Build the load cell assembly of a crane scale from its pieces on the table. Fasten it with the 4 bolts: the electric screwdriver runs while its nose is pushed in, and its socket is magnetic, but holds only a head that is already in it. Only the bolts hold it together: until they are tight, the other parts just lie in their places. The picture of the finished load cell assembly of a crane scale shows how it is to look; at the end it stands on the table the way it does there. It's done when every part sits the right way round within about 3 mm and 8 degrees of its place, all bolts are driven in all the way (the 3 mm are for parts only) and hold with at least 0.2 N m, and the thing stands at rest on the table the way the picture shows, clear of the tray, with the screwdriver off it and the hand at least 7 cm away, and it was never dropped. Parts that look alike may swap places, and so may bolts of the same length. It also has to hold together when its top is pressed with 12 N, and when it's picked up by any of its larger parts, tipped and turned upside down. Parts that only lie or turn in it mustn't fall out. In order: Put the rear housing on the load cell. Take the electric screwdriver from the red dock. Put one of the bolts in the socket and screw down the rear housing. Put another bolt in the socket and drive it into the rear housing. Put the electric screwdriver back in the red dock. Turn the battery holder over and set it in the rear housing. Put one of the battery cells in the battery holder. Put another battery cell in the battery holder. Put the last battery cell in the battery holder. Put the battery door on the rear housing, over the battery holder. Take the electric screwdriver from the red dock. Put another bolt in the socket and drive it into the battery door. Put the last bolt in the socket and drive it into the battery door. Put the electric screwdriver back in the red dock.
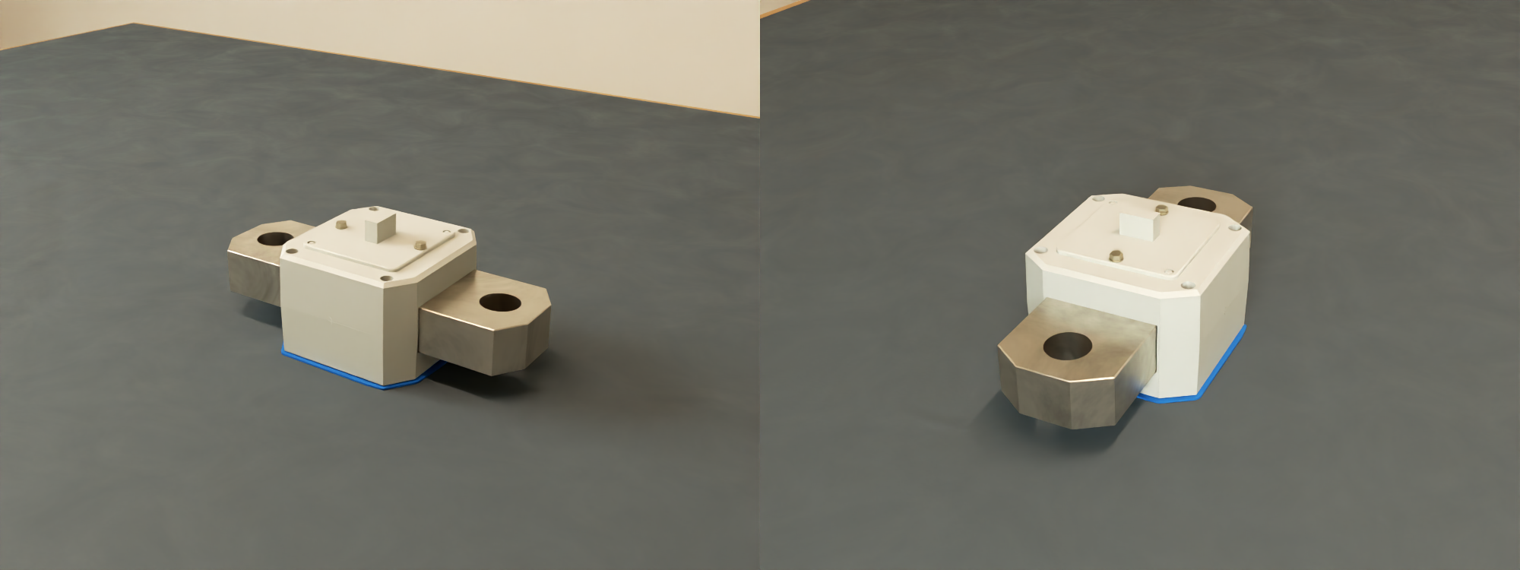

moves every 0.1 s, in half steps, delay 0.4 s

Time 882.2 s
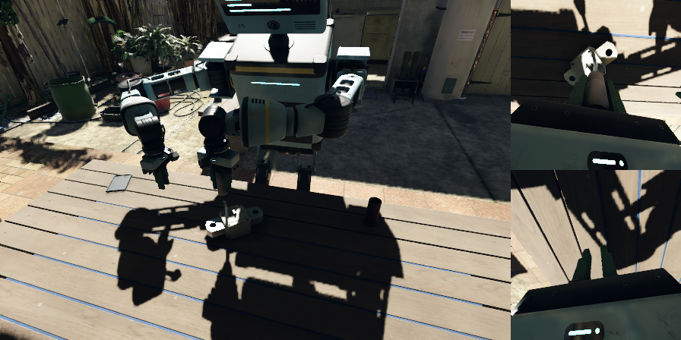C534 R414646453500600500473500404018e380585522 L470629424500600501410500544033e546576430

L582464503
L597486503
L606500505
L610500506
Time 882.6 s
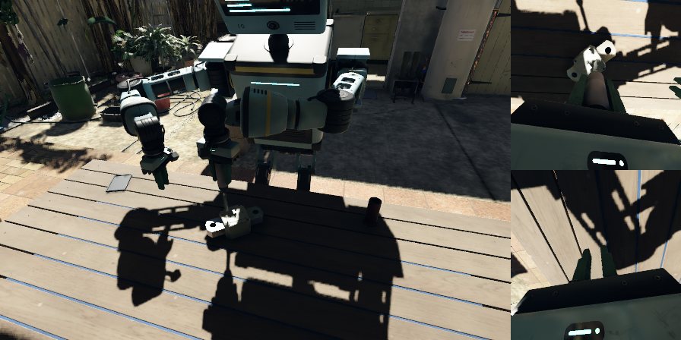C534 R414646452500600500473500404018e380585522 L473619424500600500410500544033e553570427

L612498505
L612498505
L610500507
L609502510
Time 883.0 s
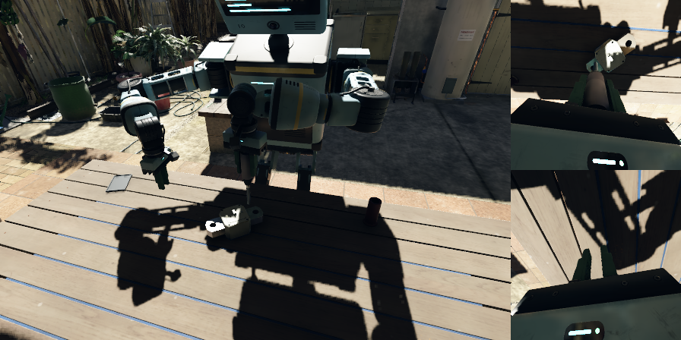C534 R414646452500600500473500404018e380585522 L495616425499600500410499544033e575570423

L609502510
L609502508e605498532
L608502506
L608502506
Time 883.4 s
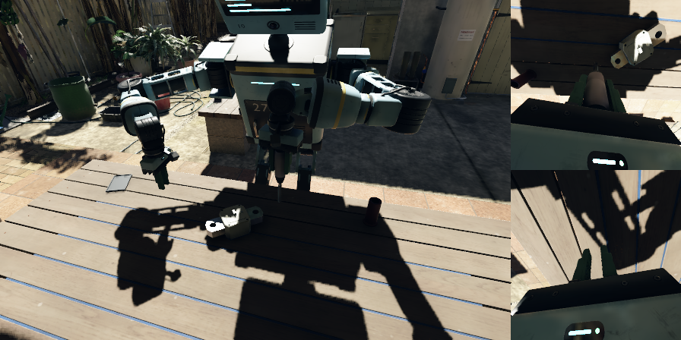C534 R414646452500600500473500404018e380585522 L516616426499600500410499544033e593571423

L606500507
L606500507
L604498505
L604498507
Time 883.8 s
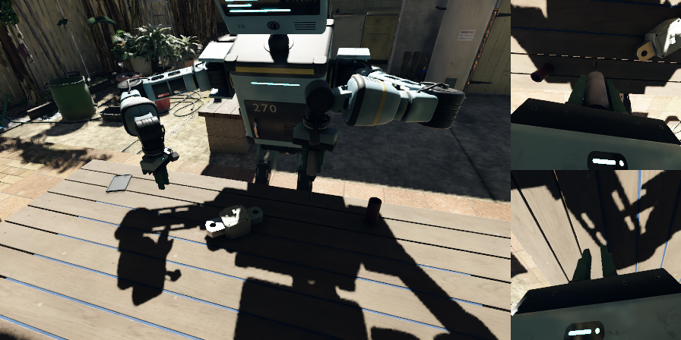C534 R414646452500600500473500404018e380585522 L539617427499600500410499544033e616572430

L606500507
L606500505
L590500501
L571500500
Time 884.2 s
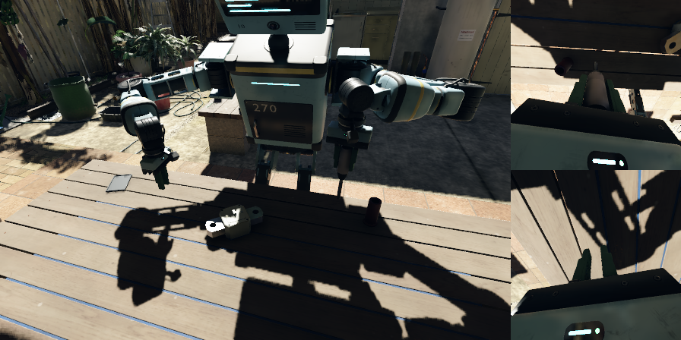C534 R414646452500600500473500404018e380585522 L563617428499600500410499544033e637573444

L544500500
hold
L502498499
hold
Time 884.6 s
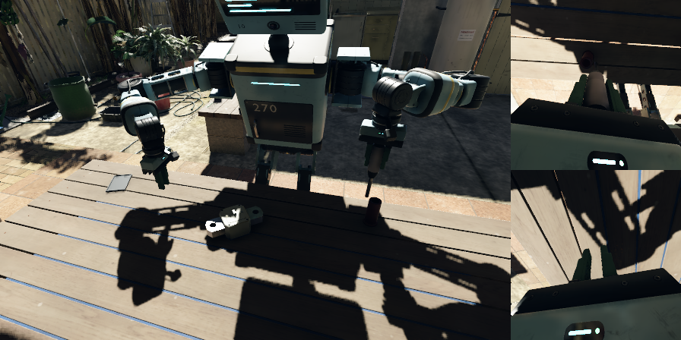C534 R414646452500600500473500404018e380585522 L586617429499600500410499544033e655573467

hold
hold
hold
hold
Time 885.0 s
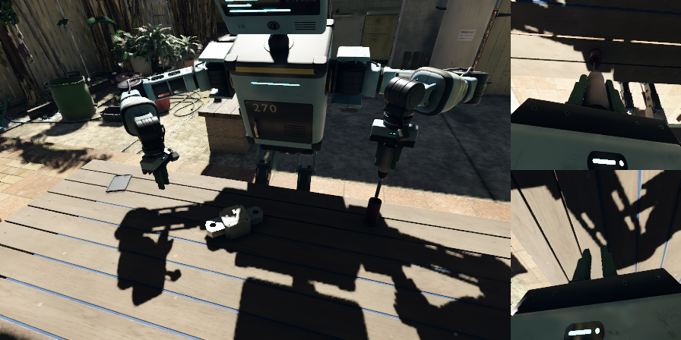C534 R414646452500600500473500404018e380585522 L590617429500600500410499544033e656573469

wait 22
L498510501
L498536499
L499560496499500498500
L499574496
L499574498
L500566500
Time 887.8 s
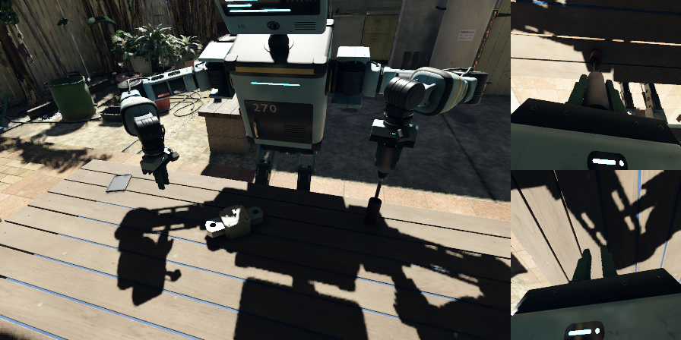C534 R414646452500600500473500404018e380585522 L590619429500600500410500544033e656574469

L500546500
L500520500
hold
hold
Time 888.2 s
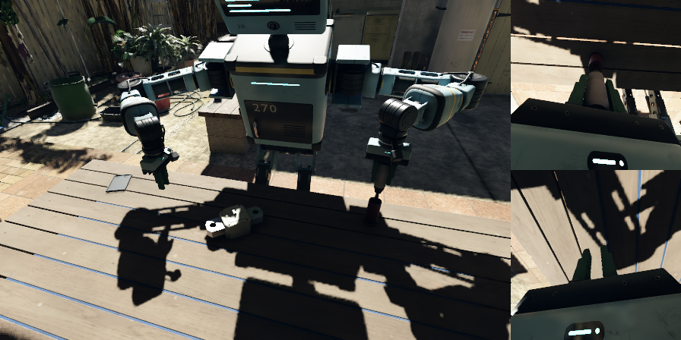C534 R414646452500600500473500404018e380585522 L590633429500600500410500544033e656576468

hold
hold
hold
L498500501
L498506501
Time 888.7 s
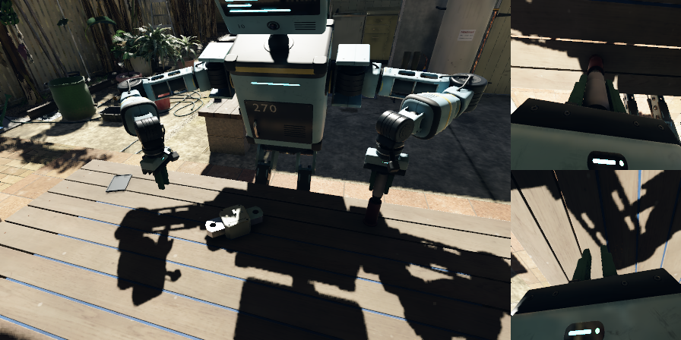C534 R414646452500600500473500404018e380585522 L590639429500600500410500544033e656577468

L499508502
L501508502
L501506502
L500506500
L500508500
L500508500
